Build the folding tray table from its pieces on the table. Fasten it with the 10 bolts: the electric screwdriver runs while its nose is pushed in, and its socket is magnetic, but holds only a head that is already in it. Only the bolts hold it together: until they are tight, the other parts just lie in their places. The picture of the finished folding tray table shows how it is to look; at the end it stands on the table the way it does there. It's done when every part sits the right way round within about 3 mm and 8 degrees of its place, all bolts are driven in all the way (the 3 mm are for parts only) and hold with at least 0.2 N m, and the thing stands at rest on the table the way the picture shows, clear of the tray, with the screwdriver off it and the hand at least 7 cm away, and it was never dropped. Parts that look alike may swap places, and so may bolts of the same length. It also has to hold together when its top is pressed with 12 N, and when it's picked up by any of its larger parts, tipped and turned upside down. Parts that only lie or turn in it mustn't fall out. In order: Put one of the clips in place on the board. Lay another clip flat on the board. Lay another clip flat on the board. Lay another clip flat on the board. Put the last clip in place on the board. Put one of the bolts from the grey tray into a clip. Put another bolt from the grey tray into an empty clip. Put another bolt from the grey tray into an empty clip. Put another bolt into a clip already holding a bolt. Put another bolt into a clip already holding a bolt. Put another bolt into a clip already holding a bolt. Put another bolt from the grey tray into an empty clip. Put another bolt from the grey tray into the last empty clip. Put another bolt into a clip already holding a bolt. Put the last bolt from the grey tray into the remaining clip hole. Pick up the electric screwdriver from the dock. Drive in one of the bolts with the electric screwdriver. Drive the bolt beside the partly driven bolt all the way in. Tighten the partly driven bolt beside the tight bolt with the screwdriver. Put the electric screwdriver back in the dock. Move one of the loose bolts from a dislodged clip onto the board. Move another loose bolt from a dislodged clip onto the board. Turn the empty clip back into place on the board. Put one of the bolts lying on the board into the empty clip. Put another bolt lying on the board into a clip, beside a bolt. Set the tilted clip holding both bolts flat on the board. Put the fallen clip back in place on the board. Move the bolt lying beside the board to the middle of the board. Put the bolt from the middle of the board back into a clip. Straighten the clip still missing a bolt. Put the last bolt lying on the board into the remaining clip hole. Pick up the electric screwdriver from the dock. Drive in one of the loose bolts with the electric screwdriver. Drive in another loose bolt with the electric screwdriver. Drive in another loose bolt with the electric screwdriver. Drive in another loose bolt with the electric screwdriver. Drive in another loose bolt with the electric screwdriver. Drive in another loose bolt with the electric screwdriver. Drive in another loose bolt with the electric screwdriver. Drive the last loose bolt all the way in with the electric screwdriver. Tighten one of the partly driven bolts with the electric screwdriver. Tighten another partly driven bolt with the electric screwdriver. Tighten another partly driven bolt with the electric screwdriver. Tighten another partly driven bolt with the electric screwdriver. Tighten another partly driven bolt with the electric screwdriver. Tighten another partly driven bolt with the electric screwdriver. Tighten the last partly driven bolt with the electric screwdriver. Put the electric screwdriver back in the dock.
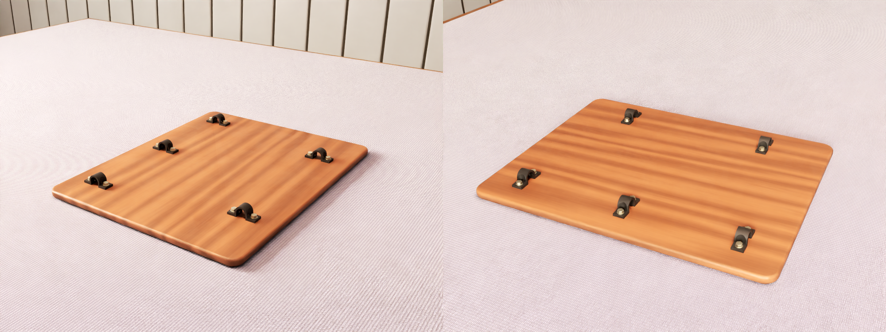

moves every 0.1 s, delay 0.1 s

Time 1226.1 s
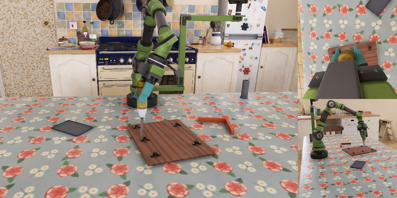C518 R489567449458590484470503595041e503486530

R500504500
R500504500
R500504501
R500504501
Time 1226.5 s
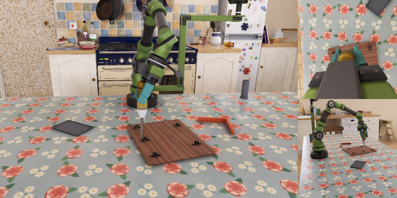C518 R489568449459590484470503595041e503486529

R500504500
hold
hold
R500503501
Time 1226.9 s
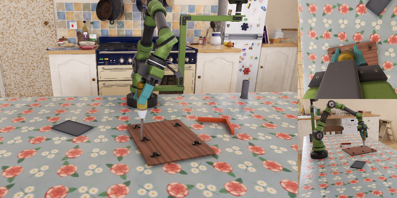C518 R489568449459590484470503595041e503487529

hold
R500504501
hold
hold
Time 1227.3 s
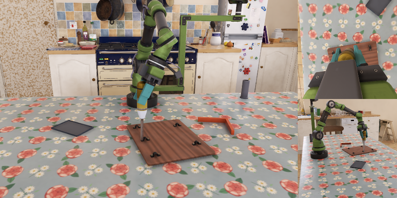C518 R489568449459590484470503595041e503487529

hold
hold
hold
R500504501
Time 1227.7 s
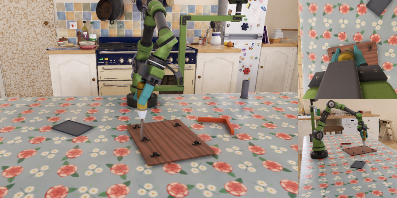C518 R489568449459590484469503595041e503486529

hold
hold
hold
hold
